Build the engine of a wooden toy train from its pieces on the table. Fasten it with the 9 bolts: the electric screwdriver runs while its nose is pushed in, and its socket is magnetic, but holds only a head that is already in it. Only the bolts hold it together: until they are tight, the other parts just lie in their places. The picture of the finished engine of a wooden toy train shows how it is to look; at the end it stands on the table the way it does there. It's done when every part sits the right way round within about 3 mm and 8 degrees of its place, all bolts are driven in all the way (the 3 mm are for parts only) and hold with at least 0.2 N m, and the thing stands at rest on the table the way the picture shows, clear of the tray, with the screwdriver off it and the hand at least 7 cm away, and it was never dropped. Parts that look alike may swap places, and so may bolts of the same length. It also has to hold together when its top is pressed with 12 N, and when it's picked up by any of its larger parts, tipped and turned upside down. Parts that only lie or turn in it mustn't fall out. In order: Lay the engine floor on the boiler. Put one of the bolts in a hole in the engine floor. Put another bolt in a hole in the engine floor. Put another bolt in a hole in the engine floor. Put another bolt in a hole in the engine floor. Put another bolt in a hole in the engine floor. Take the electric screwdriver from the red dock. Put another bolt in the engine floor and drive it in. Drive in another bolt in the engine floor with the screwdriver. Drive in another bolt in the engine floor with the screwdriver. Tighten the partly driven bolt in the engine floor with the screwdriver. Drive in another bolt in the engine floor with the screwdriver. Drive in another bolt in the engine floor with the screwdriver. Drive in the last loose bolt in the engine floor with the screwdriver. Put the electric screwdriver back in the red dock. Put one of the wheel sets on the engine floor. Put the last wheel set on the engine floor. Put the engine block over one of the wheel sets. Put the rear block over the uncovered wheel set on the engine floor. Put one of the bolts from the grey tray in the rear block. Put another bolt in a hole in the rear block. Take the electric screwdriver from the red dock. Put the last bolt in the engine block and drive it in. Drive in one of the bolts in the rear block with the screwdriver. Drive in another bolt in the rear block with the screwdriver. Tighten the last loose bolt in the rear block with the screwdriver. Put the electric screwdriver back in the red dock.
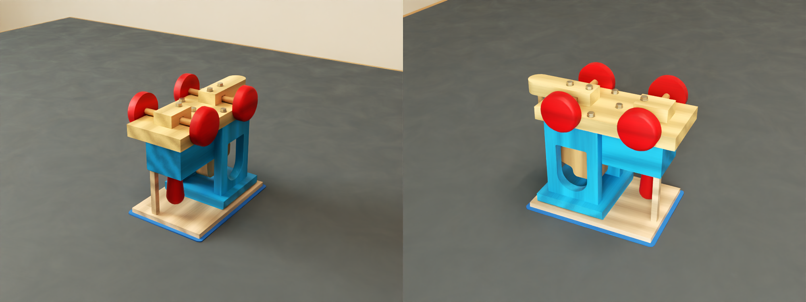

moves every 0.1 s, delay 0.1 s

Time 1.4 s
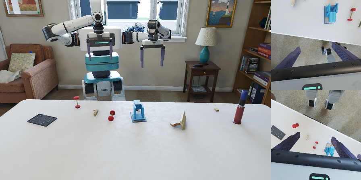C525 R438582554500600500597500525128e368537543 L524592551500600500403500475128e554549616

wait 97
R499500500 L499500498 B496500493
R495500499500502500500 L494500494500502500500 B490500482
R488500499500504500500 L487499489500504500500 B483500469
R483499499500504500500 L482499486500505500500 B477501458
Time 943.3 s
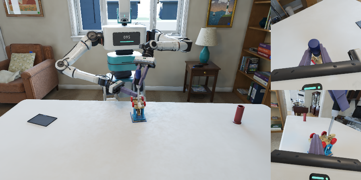C525 R499631519587520456455499411000e369596560 L498603496467570437412501548030e584562578

hold
L500506500
hold
L500507500
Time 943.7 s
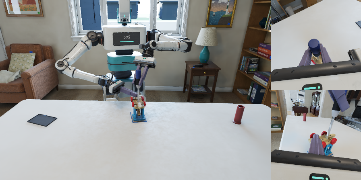C525 R499631519587520456455499411000e369596560 L498603496467570437412501548030e584562578

hold
hold
hold
hold
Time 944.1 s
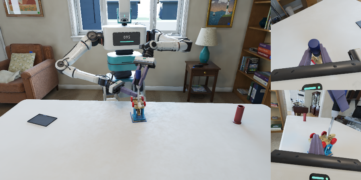C525 R499631519587520456455499411000e369596560 L498603496467570437412501548030e584562578

L501506499
hold
L500506500
hold
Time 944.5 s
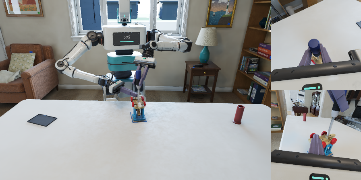C525 R499631519587520456455499411000e369596560 L498603496467570437412501547030e584562578

hold
hold
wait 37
L500505499
L500503499
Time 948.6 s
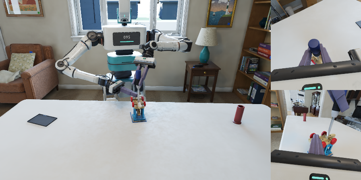C525 R499631519587520456455499411000e369596560 L498603496467570437412501548030e584562578

L500500499
L500497499
L500492499
L500486499
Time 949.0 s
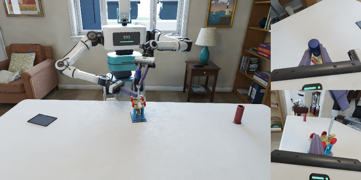C525 R499631519587520456455499411000e369596560 L498602496467571438412500548030e584562578

L500484500
L500488500
L500493500
hold
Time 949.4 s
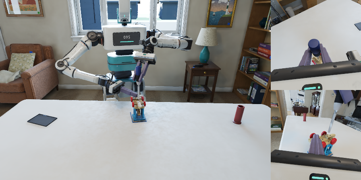C525 R499631519587520456455499411000e369596560 L498596496467571438412500548030e584559577

hold
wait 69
R499502501 L503499500
R499500501 L510499499501498500500
R499496501 L519499499501496500500
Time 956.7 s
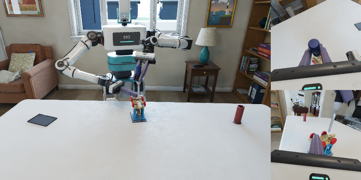C525 R499631519587520456455499411000e369596560 L499596496467571438412501548030e584559578

R498488501 L532499498502493500500
R495482502 L542498497503491499500
R489479504500500501500 L548497496503489499500
R481481502502501502514 L550497496502489499500
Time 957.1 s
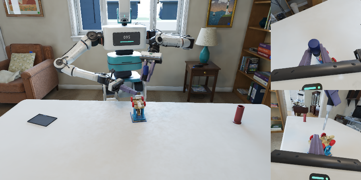C525 R497625520587521456455500411000e366589558 L514596495474573437407500537030e591557584

R473493491503502503500 L551498497502489499500
R469507481504503504528 L551499497503488500500
R466517472506505506500 L551499496502488500500
R464523468507505507528 L551499496502488499500
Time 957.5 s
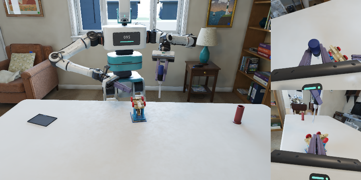C525 R485624514584528454451502413025e358580561 L537595493486576436402499520030e597556592

R464524466506505507500 L551499497502488499500
R464524467506505507513 L550498496501489499500
R465522469506506506500 L550497497501489499500
R468519473505505506505 L551497498501488499500
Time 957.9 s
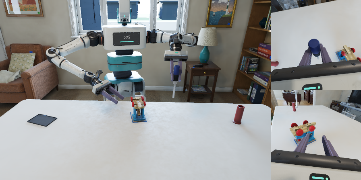C525 R470635499577541451444504417055e356574561 L559595492498577436400500503030e601556598

R476515480504504505500 L551497497500488499500
R484509488503503503500 L552497496499488499500
R493505495 L553498496500488499500
L551498497500489499500e503496506
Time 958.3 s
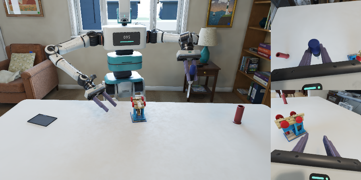C525 R460640492572548449440506420061e356571560 L582594490510577437401500485030e602555601

R500500500 L550498497499489499500
L550497497499488499500
L551498497499488499500
L551497496498489499500
